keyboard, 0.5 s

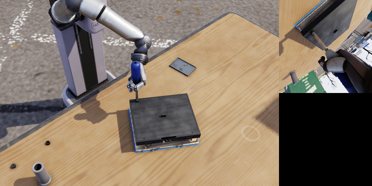R -38 853 732, -73 34 -60, 69 42 -60, 0, tips 32 50 89, 16 30 67, 4 29 66, -8 26 62. Base. Camera 1788, 1 77 64, 100 -1 0

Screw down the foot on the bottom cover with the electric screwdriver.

> thumb 1 0 -1
